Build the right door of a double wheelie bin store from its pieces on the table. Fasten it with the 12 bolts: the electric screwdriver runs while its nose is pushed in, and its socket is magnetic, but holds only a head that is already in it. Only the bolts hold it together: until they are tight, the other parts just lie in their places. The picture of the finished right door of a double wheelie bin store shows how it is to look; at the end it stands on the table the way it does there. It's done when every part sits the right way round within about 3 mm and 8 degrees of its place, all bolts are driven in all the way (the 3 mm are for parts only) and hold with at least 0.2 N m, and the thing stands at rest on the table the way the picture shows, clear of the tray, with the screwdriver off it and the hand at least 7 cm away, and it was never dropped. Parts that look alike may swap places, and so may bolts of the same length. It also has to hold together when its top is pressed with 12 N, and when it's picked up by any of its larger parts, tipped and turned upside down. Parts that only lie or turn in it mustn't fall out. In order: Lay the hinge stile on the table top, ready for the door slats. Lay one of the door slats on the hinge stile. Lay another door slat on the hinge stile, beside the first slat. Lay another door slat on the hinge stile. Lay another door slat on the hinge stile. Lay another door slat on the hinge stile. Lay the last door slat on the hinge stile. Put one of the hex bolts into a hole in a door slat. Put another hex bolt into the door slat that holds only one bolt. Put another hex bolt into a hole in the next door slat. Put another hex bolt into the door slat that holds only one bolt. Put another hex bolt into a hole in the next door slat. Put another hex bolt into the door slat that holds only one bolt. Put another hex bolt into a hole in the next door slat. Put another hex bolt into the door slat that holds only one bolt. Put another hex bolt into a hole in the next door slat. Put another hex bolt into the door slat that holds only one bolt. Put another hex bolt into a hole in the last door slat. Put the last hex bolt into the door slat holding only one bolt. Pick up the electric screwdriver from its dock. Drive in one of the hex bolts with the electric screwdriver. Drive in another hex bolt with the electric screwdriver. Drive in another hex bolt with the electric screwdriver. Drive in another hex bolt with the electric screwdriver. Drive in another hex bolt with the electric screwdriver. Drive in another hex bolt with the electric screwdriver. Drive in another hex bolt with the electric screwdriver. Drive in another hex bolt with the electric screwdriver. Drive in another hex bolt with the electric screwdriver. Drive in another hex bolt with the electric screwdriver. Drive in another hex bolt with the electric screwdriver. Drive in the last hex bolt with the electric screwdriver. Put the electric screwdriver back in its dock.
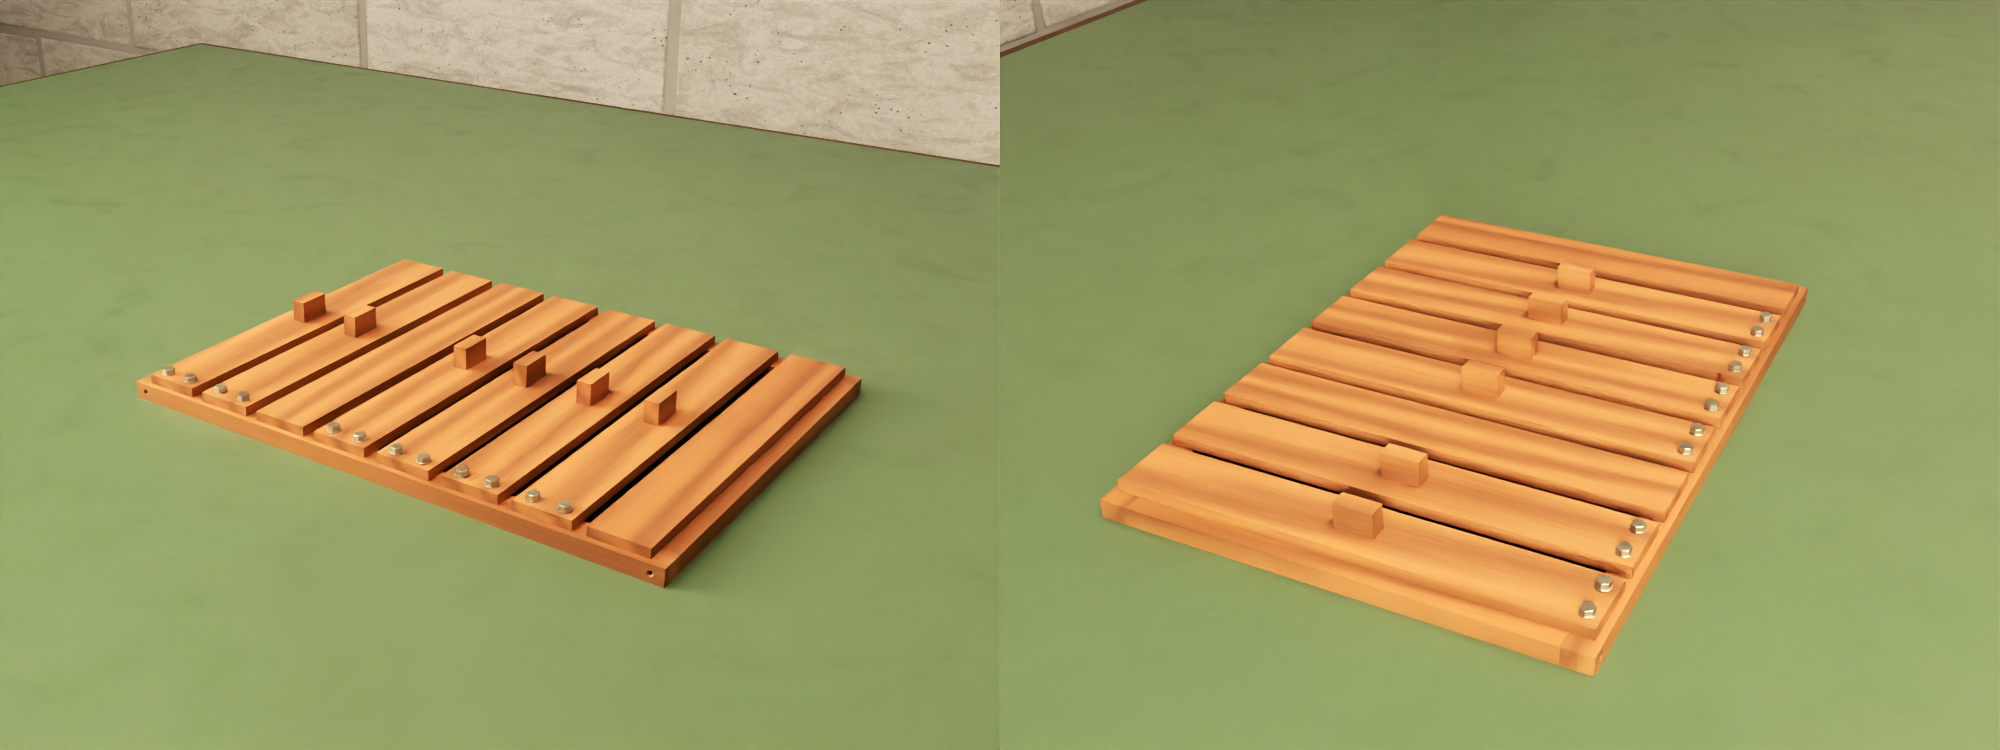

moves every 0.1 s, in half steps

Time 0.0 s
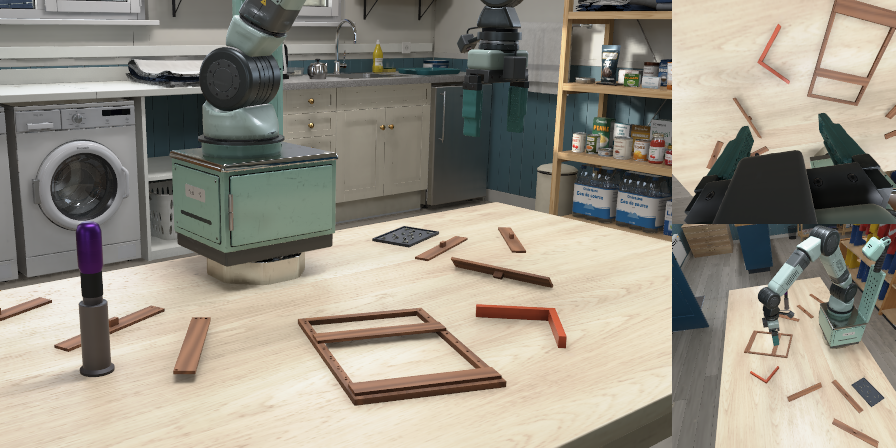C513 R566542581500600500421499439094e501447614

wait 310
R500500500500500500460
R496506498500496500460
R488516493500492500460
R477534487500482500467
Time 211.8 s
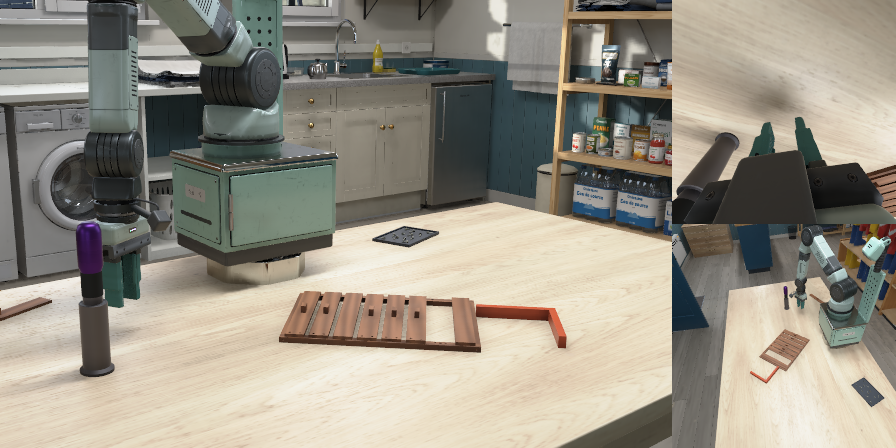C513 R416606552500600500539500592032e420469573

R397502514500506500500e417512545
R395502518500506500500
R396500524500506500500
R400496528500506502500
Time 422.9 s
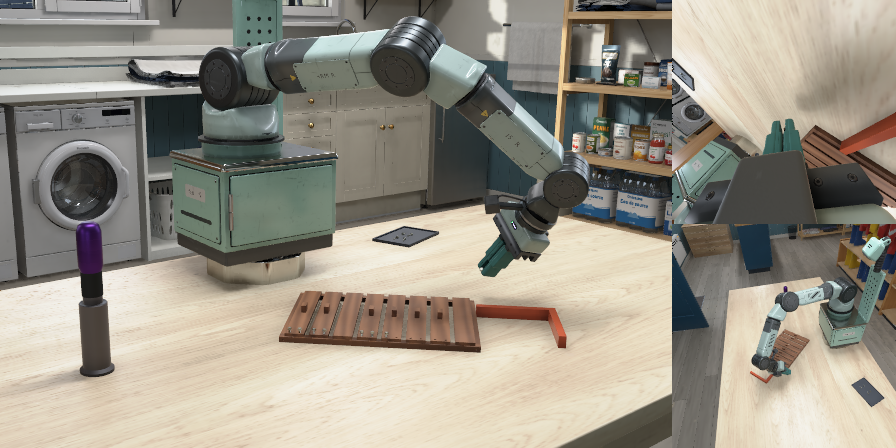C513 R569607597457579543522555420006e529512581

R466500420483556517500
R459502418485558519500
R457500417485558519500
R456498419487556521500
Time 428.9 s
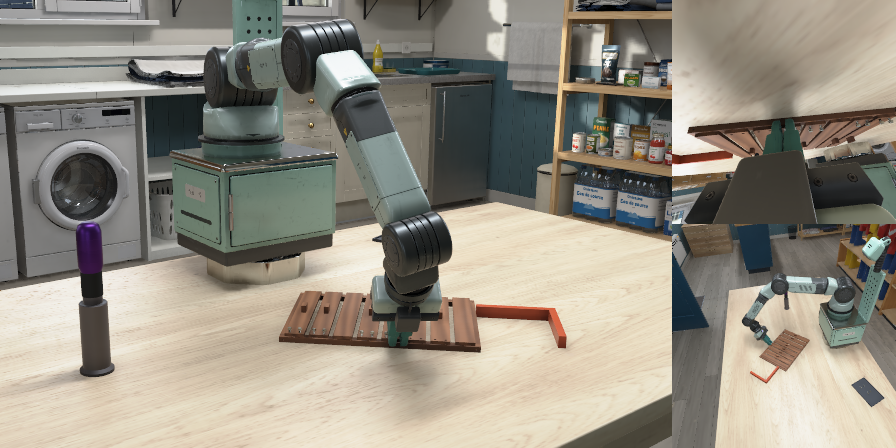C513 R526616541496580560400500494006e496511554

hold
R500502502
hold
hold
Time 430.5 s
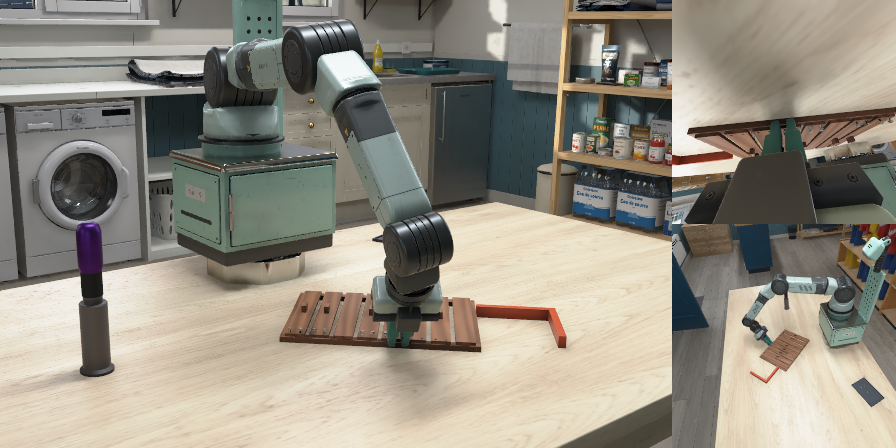C513 R526616541496580560400499494009e496512554

hold
hold
hold
hold
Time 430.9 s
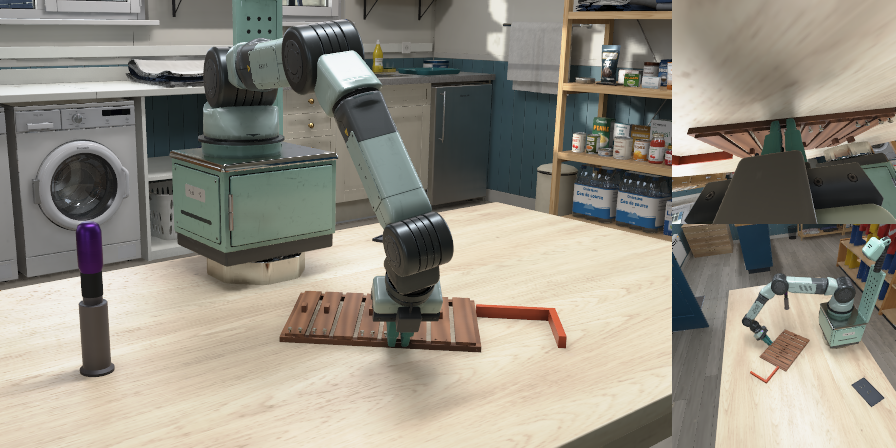C513 R526616541496580560400499494009e496512554

hold
hold
hold
hold
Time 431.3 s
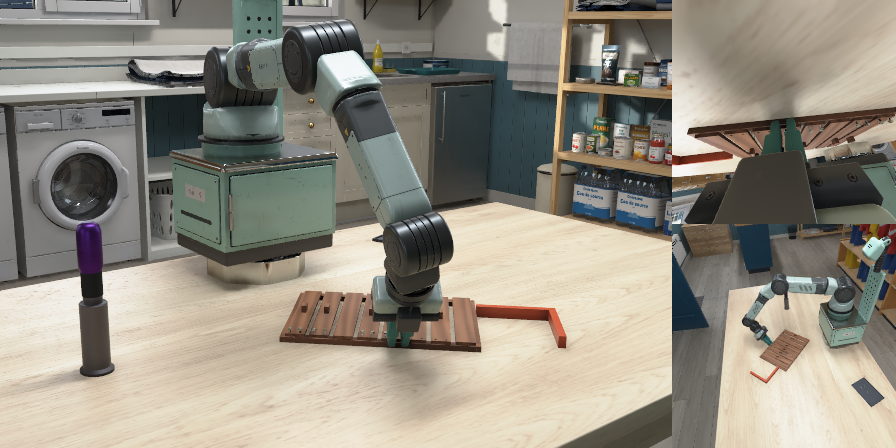C513 R526616541496580560400499494009e496512554

hold
hold
hold
hold
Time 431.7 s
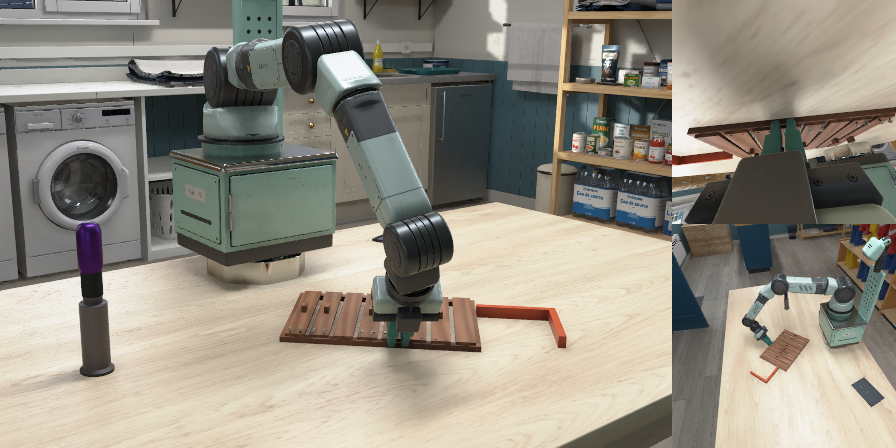C513 R526616541496580560400499494009e496512554

hold
hold
hold
hold
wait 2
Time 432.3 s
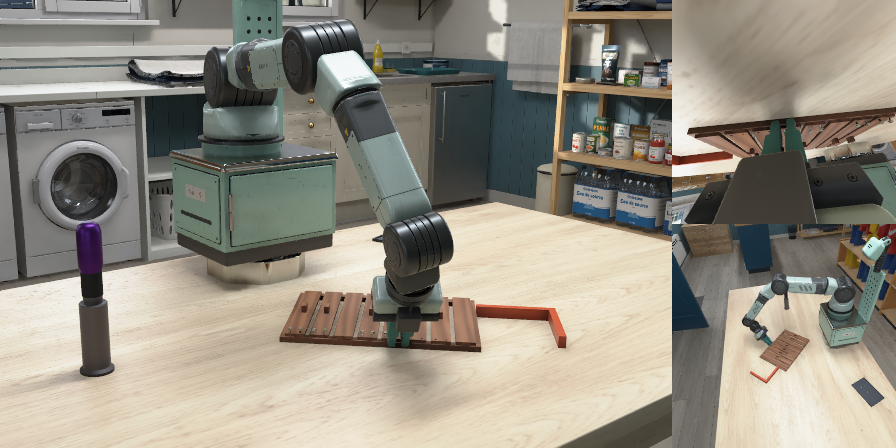C513 R526616541496580560400499494009e496512554

hold
hold
hold
hold
hold
hold
hold
hold
hold
hold
hold
hold
hold
hold
R502500500
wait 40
R502498500
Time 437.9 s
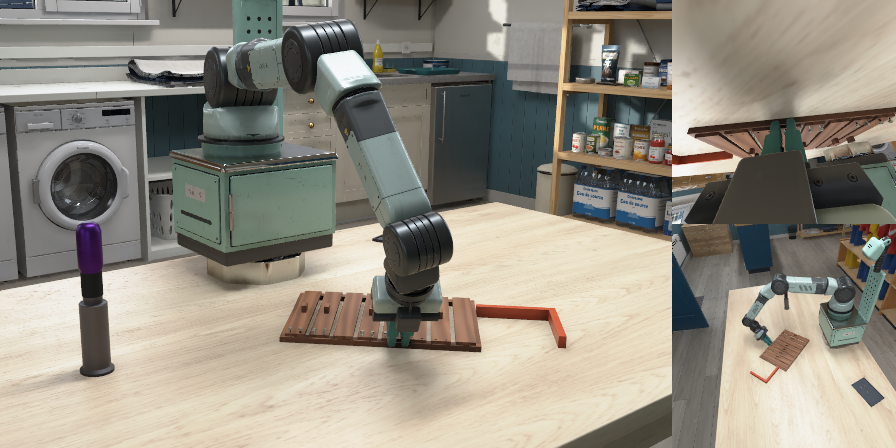C513 R526616541496580559400499494009e496511554

R502494498
R500494498e478498491
R500496500e463504484
Re459510482
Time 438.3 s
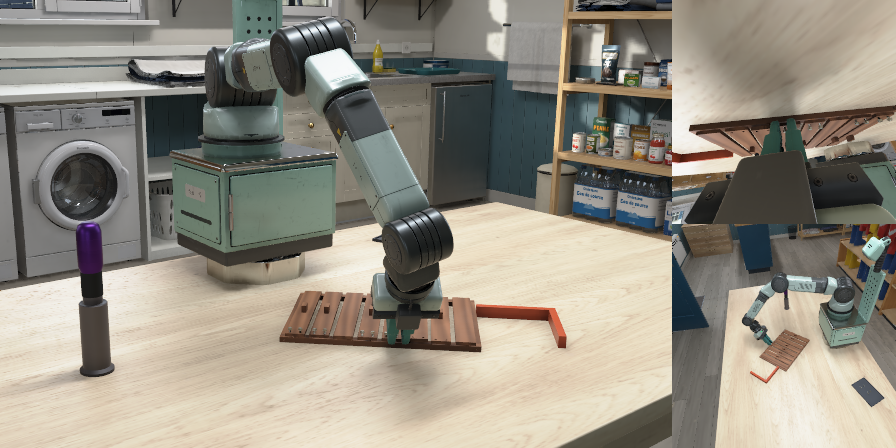C513 R526615541496580559400500494010e492511552

Re463512484
Re463516484
R502496500e469512488
R506484498
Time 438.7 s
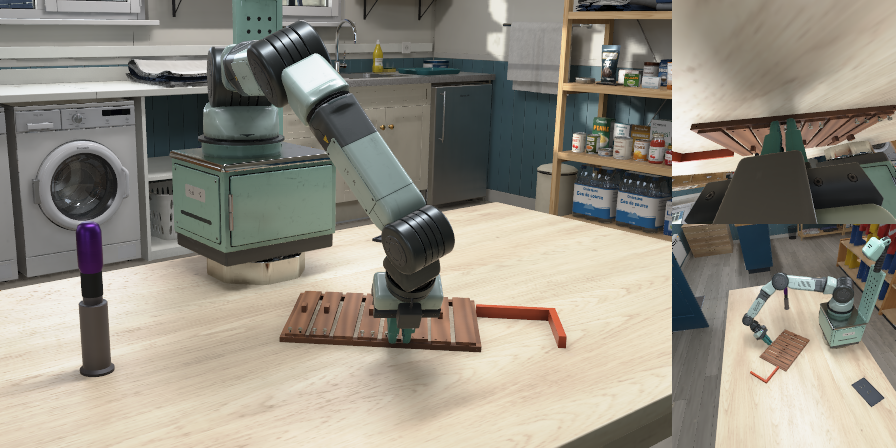C513 R526614541496580559400500494010e484514549

R514472505498502500500
R529472518492504500500
R546476535486504499500
R561484552482504499500
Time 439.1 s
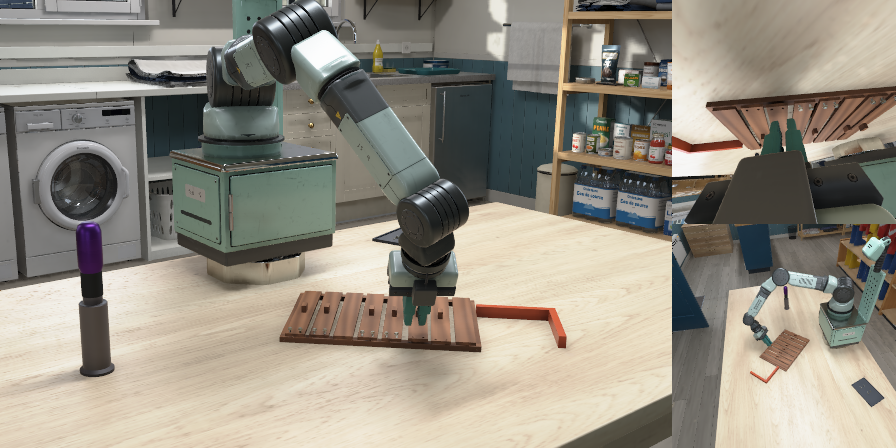C513 R534609546498585553400500497010e486506551

R569490562480506499500
R568496570480506501500e544452533
R564498572480506501500
R562500576480506499500
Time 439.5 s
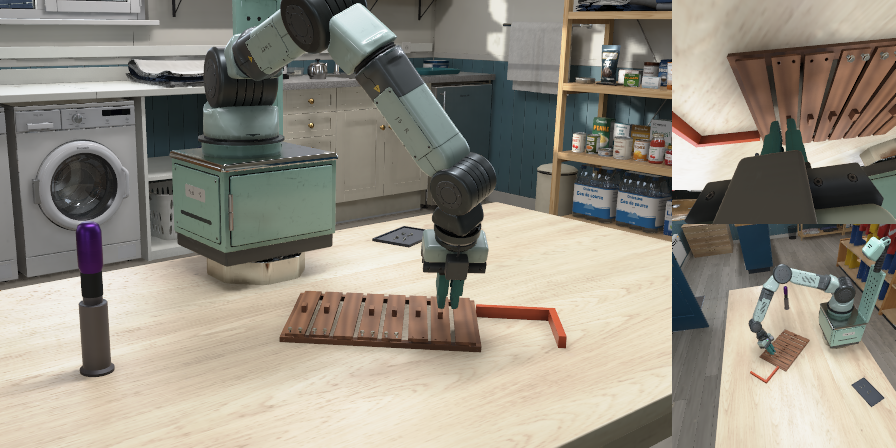C513 R549608562500592539400500501010e496495558

R560500577478506499500
R554500575478506501500
R552498581478506501500
R543500583480506501500
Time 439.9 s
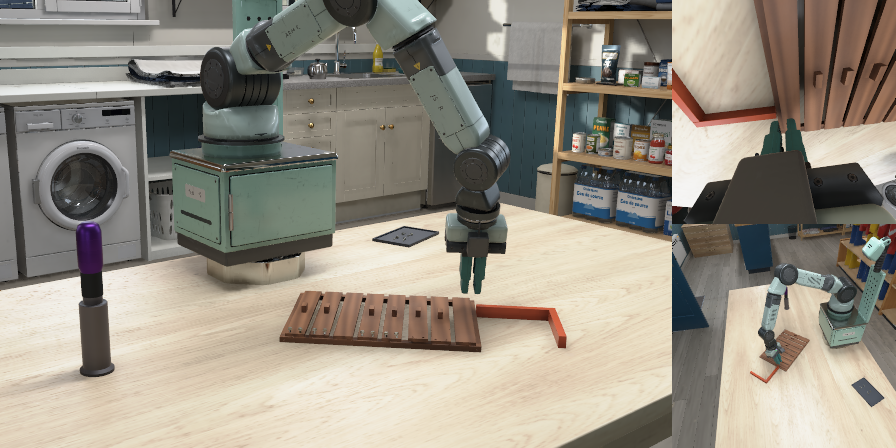C513 R560608579501597524400500506010e511486573

R537500586480506503500
R533502590478506503500
R531502592478504501500
R529504596478504503500
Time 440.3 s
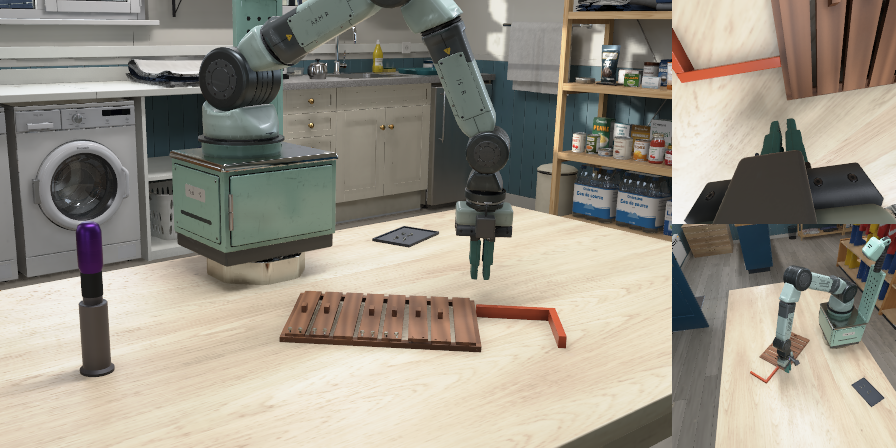C513 R567608599501600508400500509010e526480595

R523502595478506503500
R515500593478506503500
R507498591478506503500
R507500595478506503500e516500637
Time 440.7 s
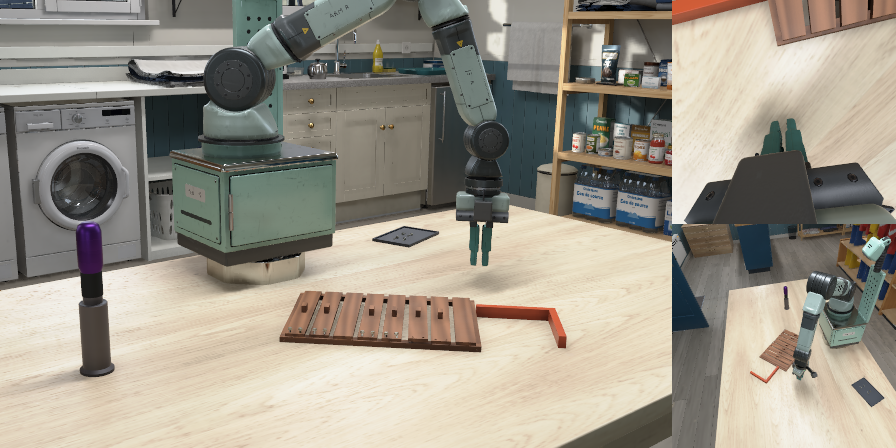C513 R570608620498600491401500514010e535477626

R507500597478506503500
R501498592478506505500
R495496592478506505500
R489496590478506505500
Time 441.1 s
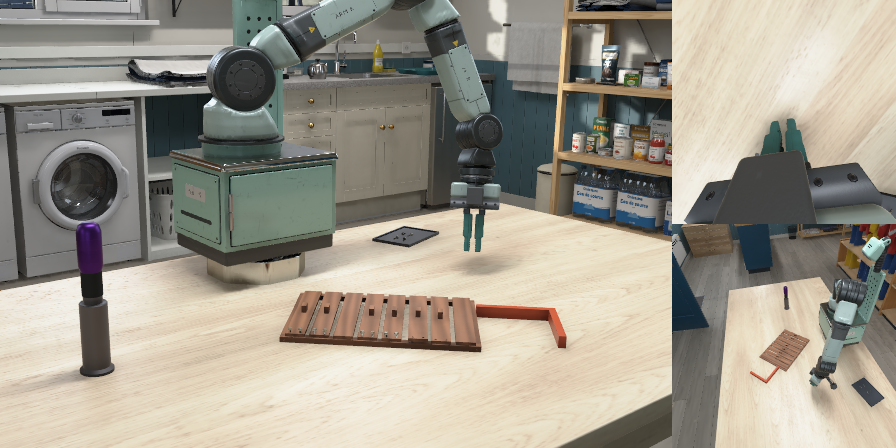C513 R570608640495597474402500519010e534480656

R483496589480506505500
R477498591480506505500
R471498593478506505500
R465500594478506507500
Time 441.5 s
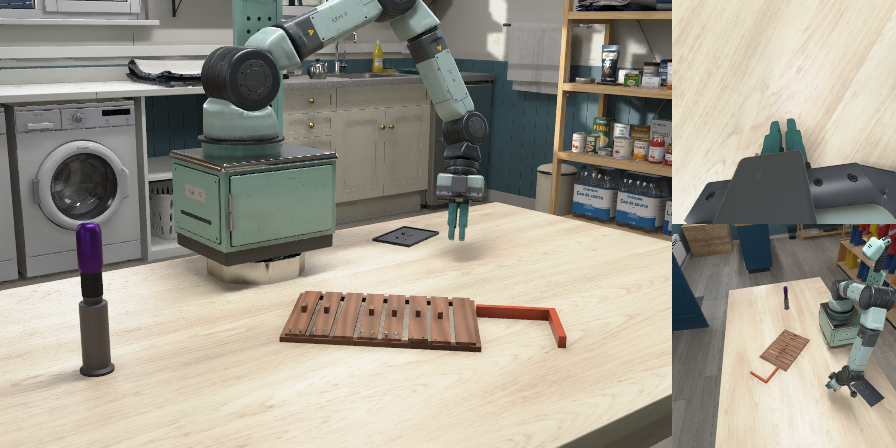C513 R564607660490591459403500524010e527485679

R461500592478506507500
R457500590478506507500
R455500586478506507500
R451502585478506507500
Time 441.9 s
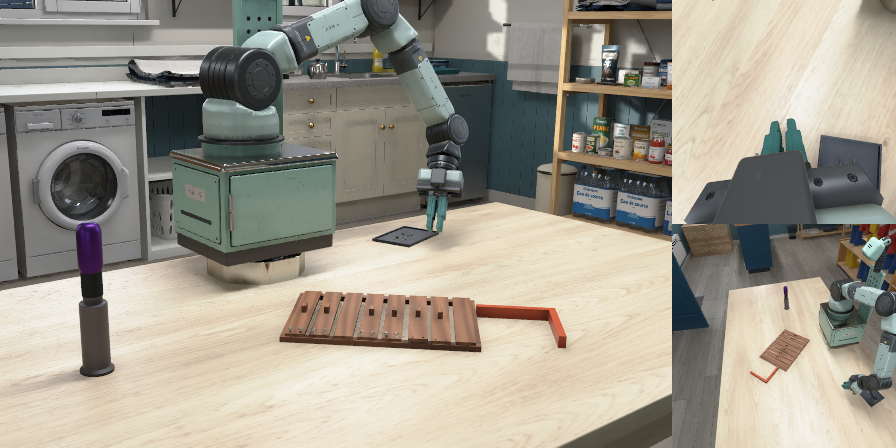C513 R555607680484582445404500528010e519493696

R449506583478506507500
R450510573480506507500e478550541
R450514567484506507500e489548525
R463510546488504505500e499534512
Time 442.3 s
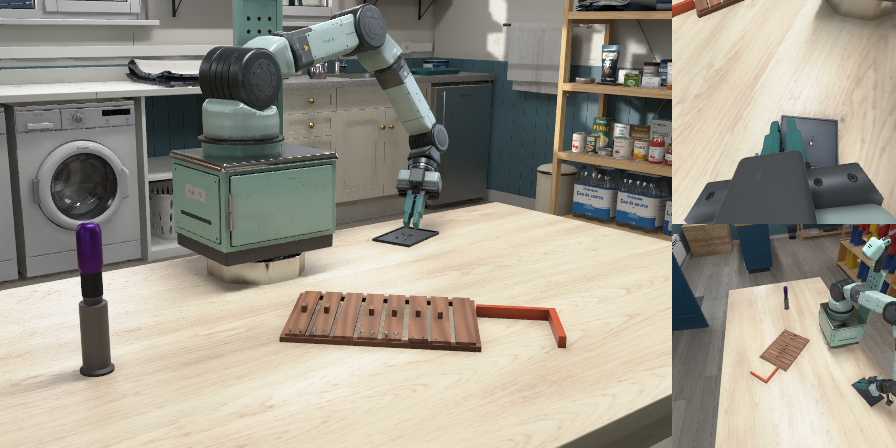C513 R544610695478572435405500532010e513503705

R476506527492502504500
R489504509
hold
R500500500
R500500500
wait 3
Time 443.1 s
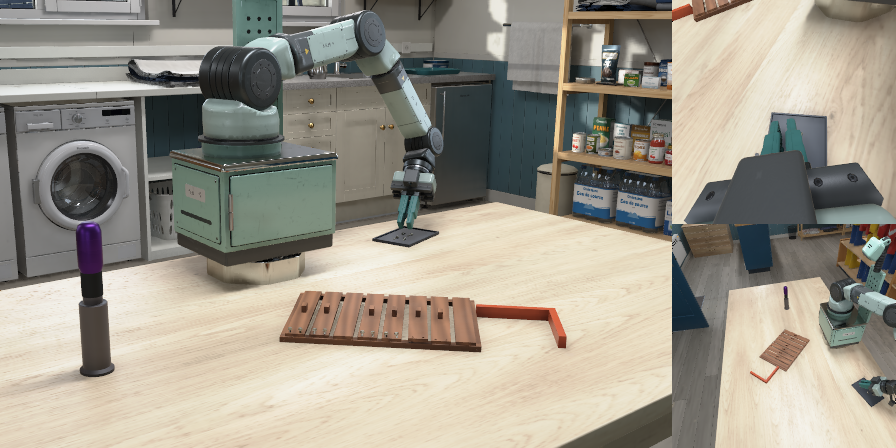C513 R542610698477570433406500533010e513506706

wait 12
R500504500500502500500
R502512502500506500500
R502518502502508500500
R500520500502508500500
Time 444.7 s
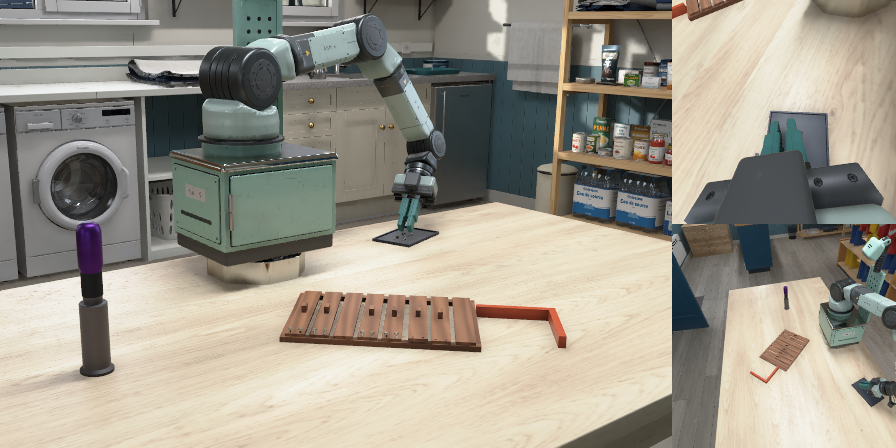C513 R542612698474571434407500536010e514509706

R498518500500506500500
R500516500
R500512500
R500508500
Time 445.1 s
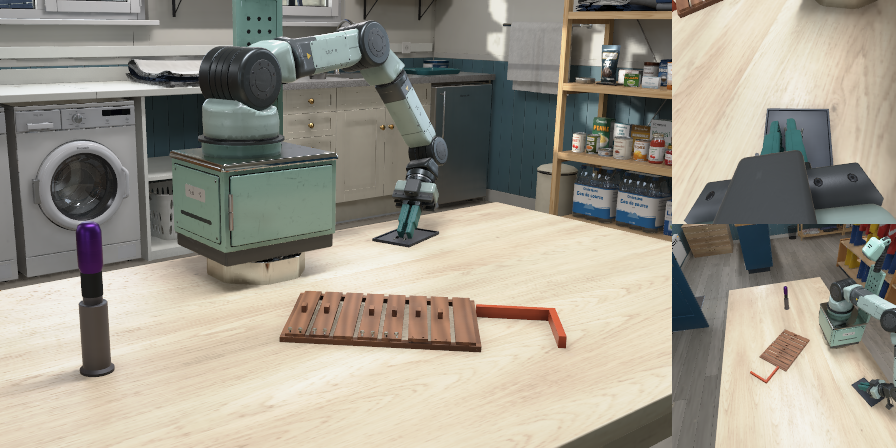C513 R542616698472571435408500539010e515512706

R500504500
hold
R500500500500500498490
hold
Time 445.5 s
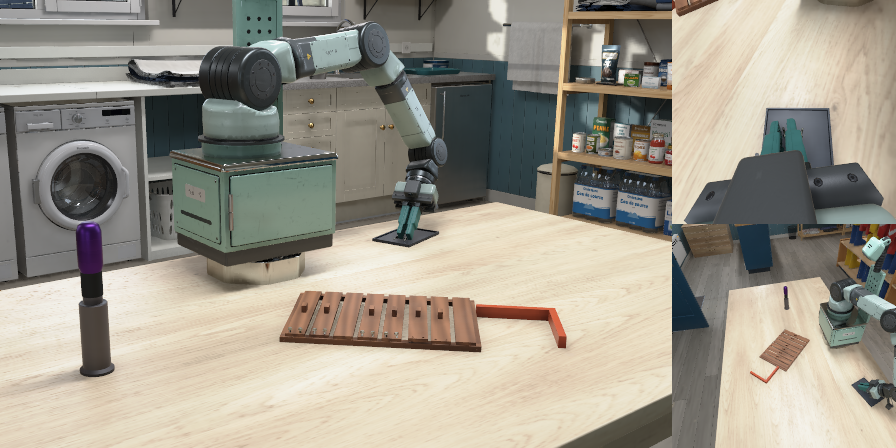C513 R542616698473571435408500539006e515512706

R500500500
hold
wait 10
R500496500
R500490500502500502500
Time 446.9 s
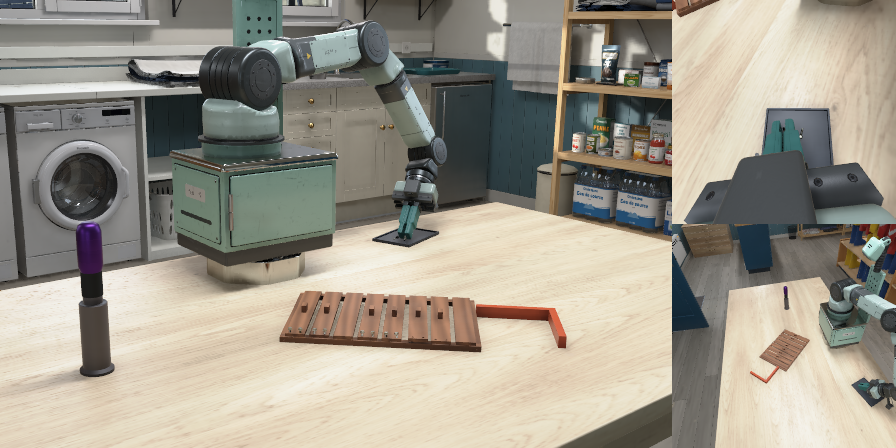C513 R542616698473571435408500539006e515512706

R506482492504502504500
R517474483506502506500
R528470464511504511500
R537470446515506515500
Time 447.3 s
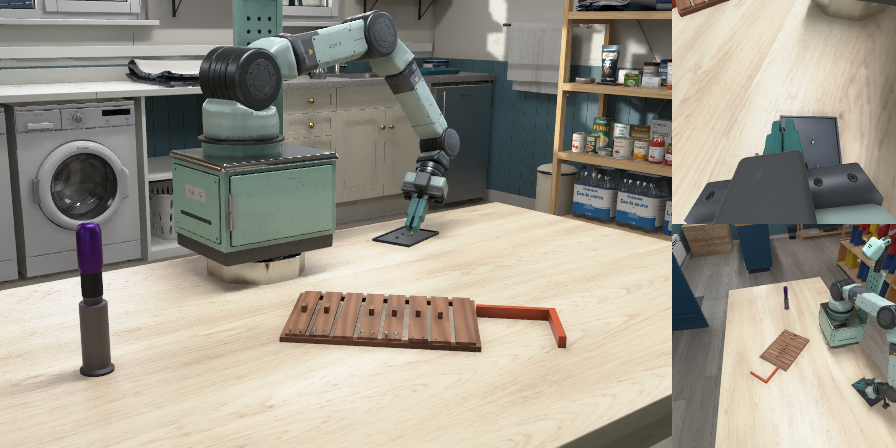C513 R546610692467573441409492541006e519506701

R544478432519506517500
R548486425523506517500
R546492422525506515500
R545496420527506514500
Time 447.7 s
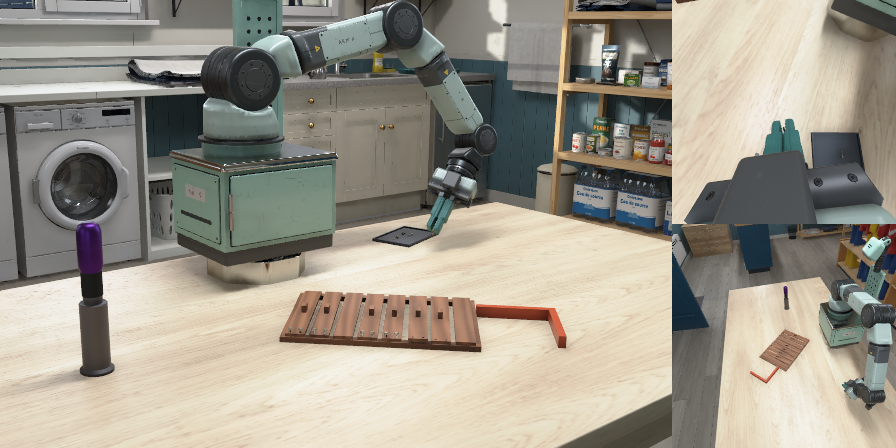C513 R557607676455577456413473541006e531501685

R539500414527506512500
R535502414528506510500
R533500414528504508500
R529498409528504508500
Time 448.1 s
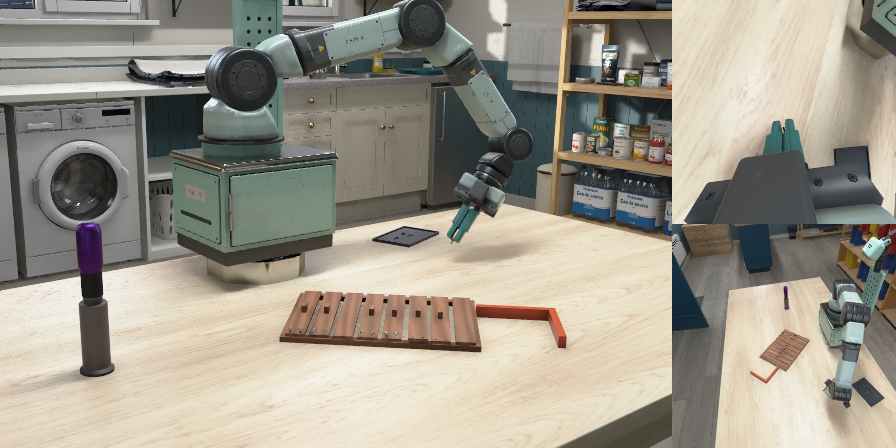C513 R564607656447581474417458537006e540499665

R523498409528504506500
R519500403528504502500
R515500403528504500500
R511500404528504500500
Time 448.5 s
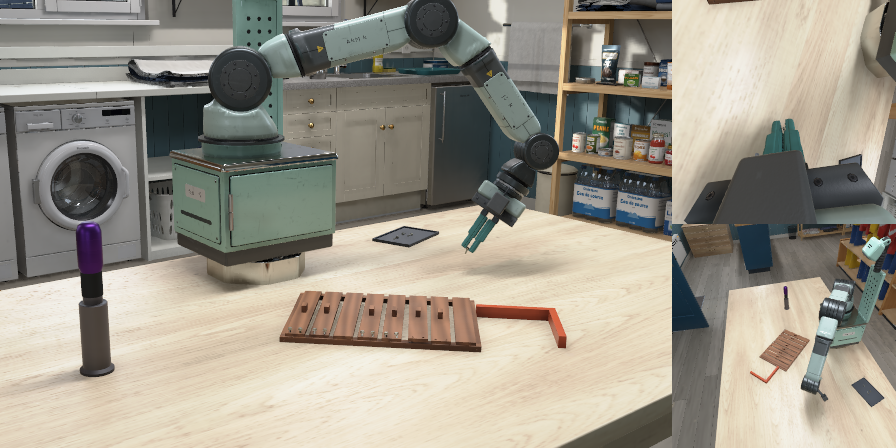C513 R568607635445583494419449530006e544498643

R507502408528504498500
R503502414526504493500
R497500410525504491500e488496399
R491498403525504491500
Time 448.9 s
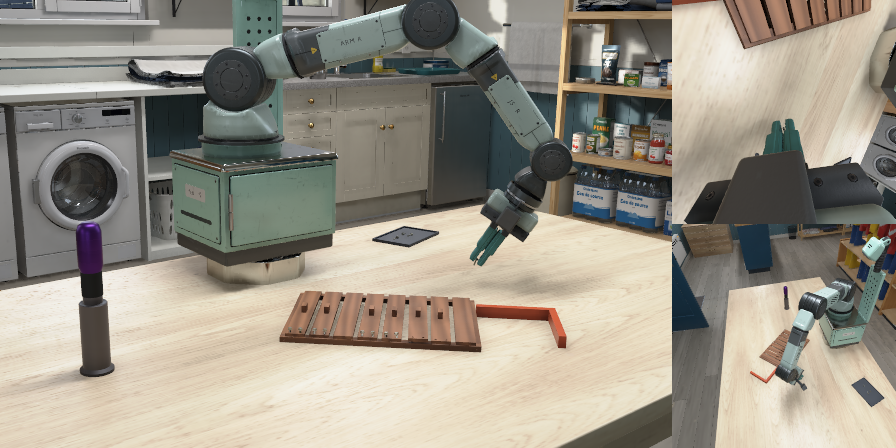C513 R568607615449585512418448522006e543498621

R487496405525504489500
R485496403525502487500
R483500409523502487500
R481504413521504485500
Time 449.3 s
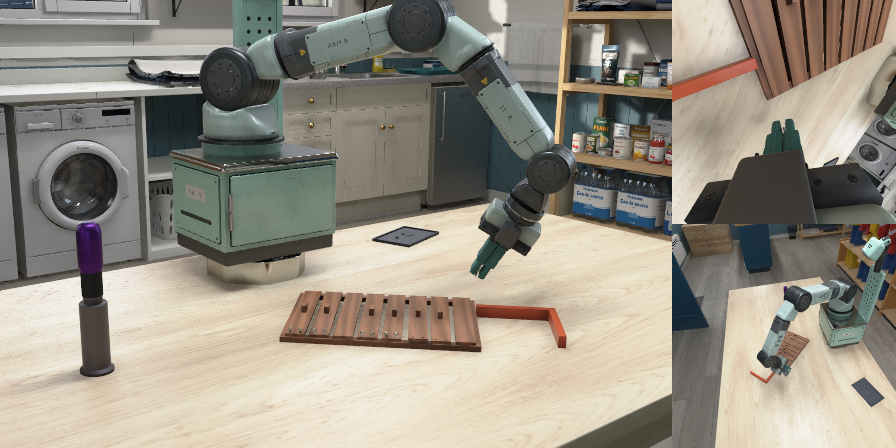C513 R565607595457586529413452514006e537498600

R477504413519504483500
R471502412519502483500
R465502414517502481500
R457500413517504479500
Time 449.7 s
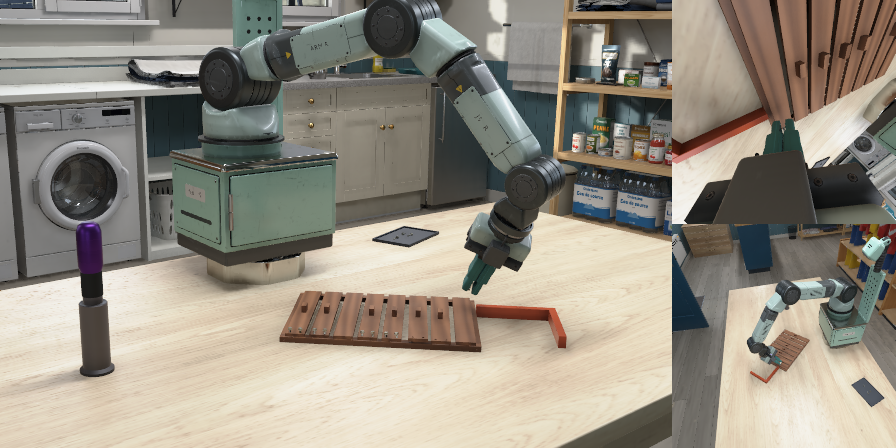C513 R558608576470586542408463510006e528500583

R455496415515504479500
R451496415513504479500
R446500421511502477500
R444502425511502477500
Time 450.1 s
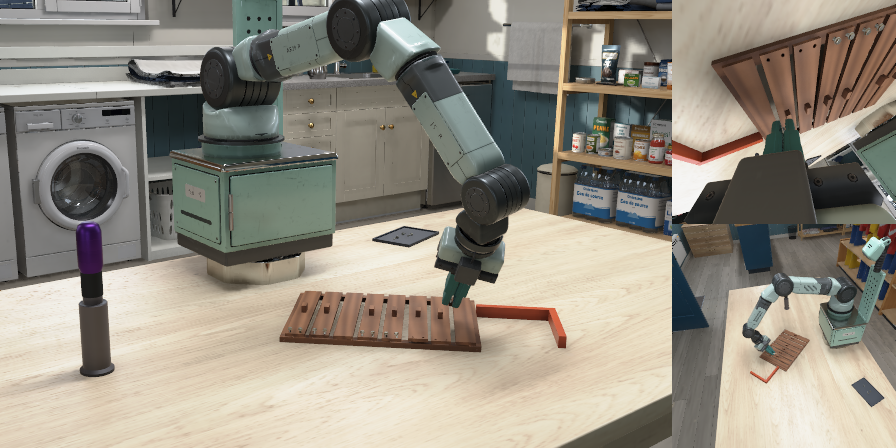C513 R547607558486585551403478509006e513500568

R440504429509504476500
R438506432507504476500
R441510439505504476500
R453514447503504480500
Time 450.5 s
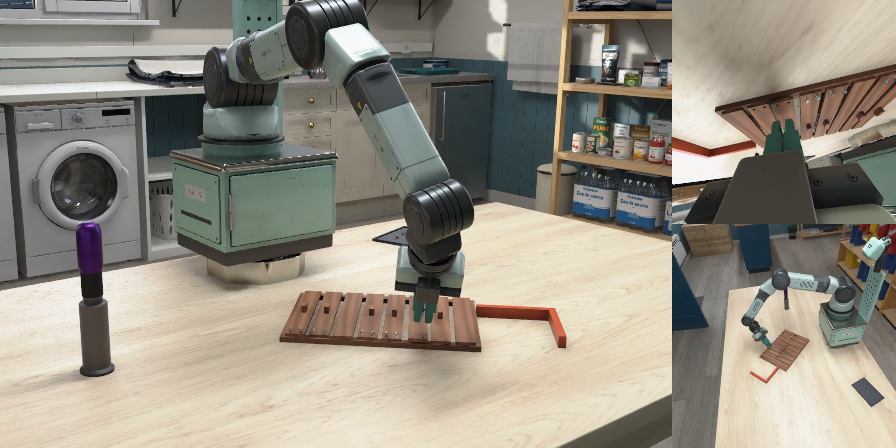C513 R534609544502583556401495511006e497502557

R466520462501502486500
R481522481500500494500
R490518491500500498500
R498512498
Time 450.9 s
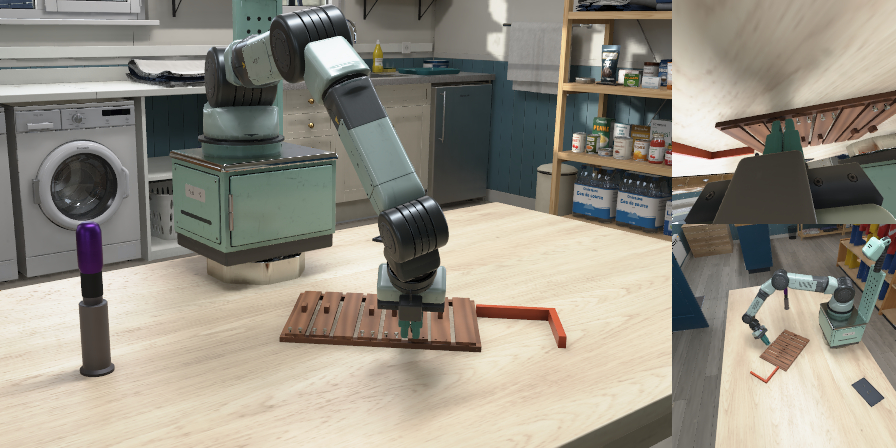C513 R530613540507582556401500512006e492507553

hold
R500502500
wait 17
R502502500
R502506502
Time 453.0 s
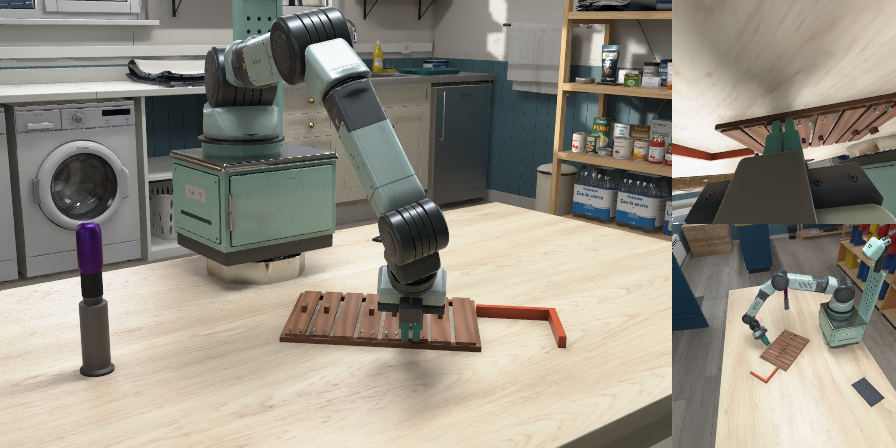C513 R531613540507582556401500512006e492508553

R502506502
R502504500
R502504498
R500504500
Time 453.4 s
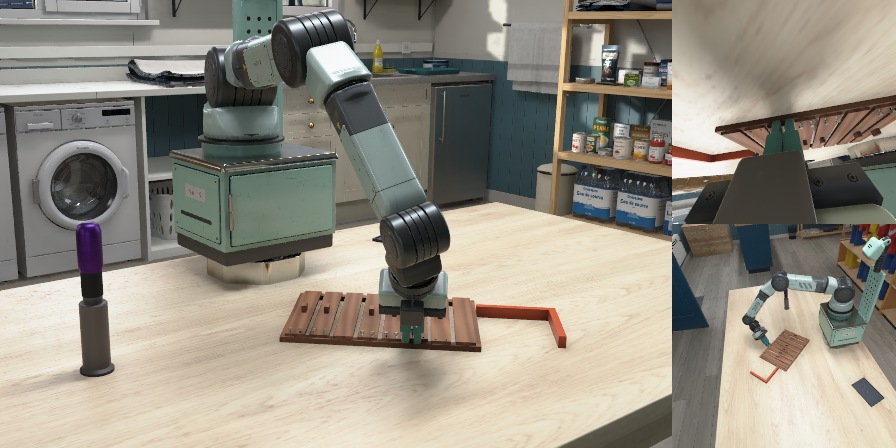C513 R531615540507582556401500512006e492509553

R500504500
R500504500
hold
R498504502
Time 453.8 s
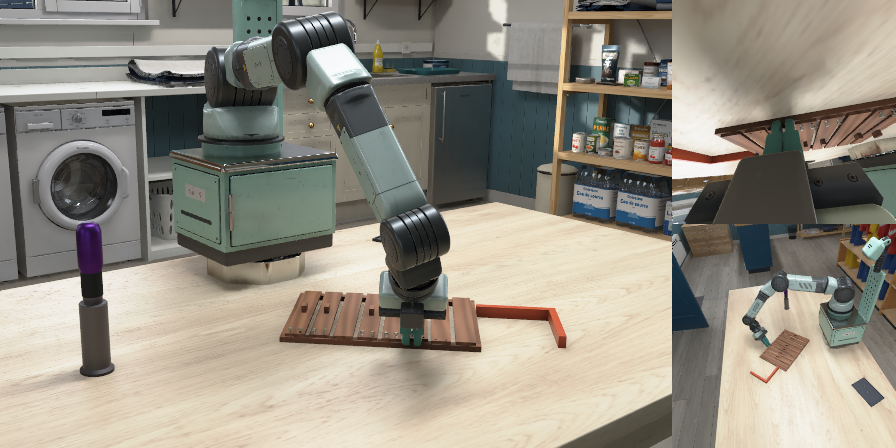C513 R531615540507582556401500512006e492509553

hold
R498502502
hold
hold
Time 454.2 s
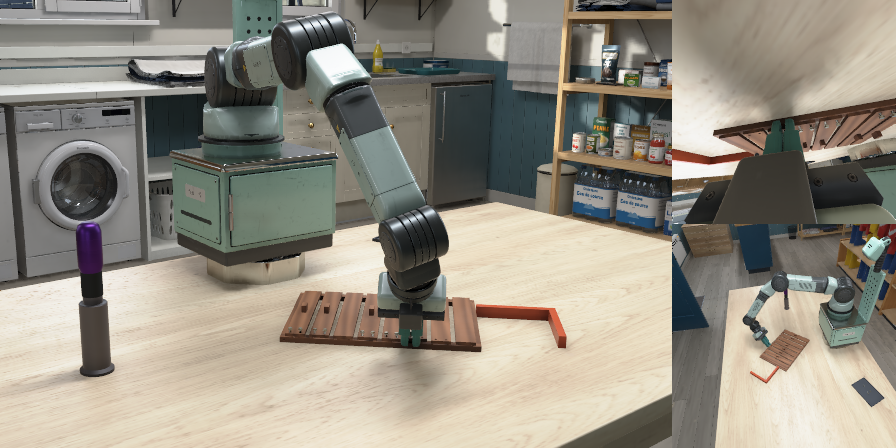C513 R531616540507582556401500512006e492509552

hold
hold
hold
hold
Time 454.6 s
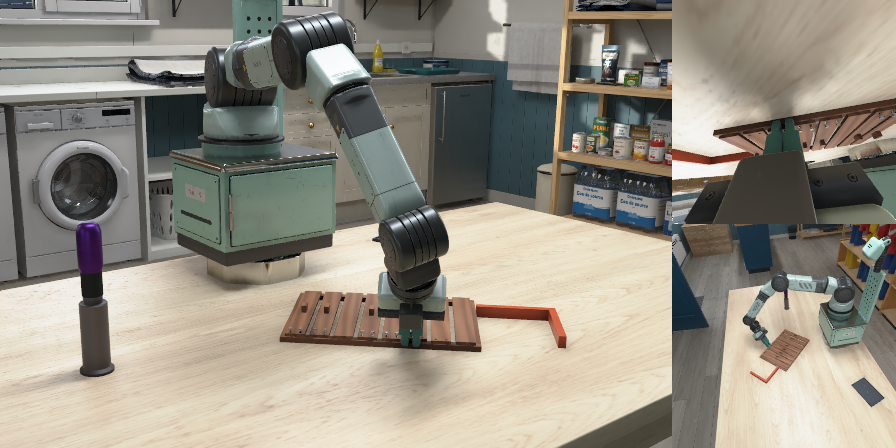C513 R531616540507582556401500512006e492509552

R500502500500500500515
R500502500500500500504
hold
hold
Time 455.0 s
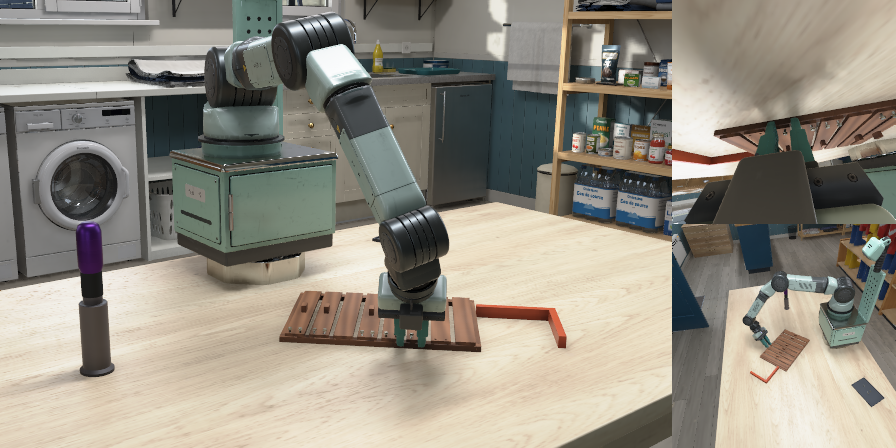C513 R531616540507582556401500512020e492509553

hold
hold
hold
hold
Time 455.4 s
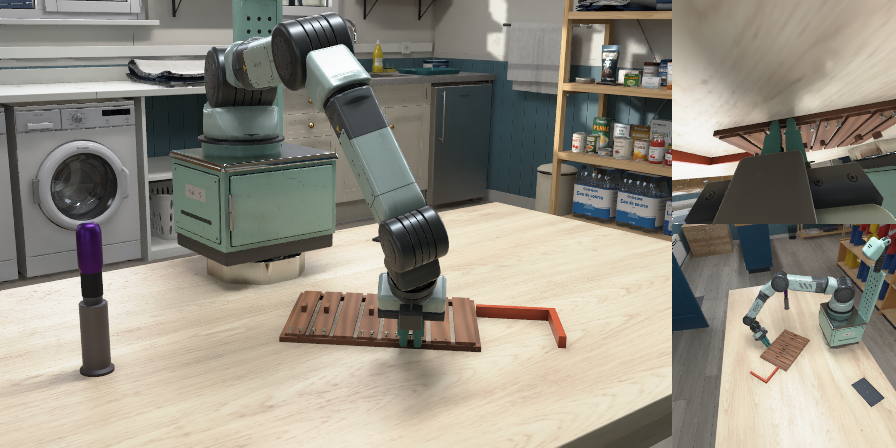C513 R531616540506582556401500512010e492510552

hold
hold
hold
hold
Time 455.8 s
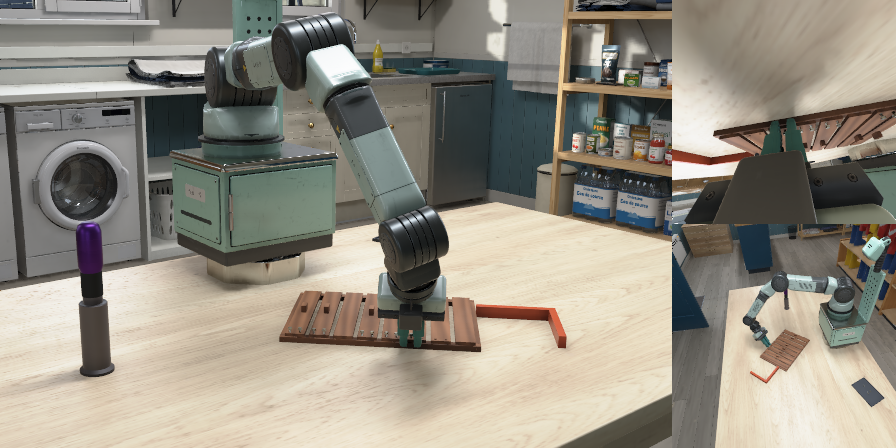C513 R531616540507582556401500512010e492510552

hold
hold
hold
hold
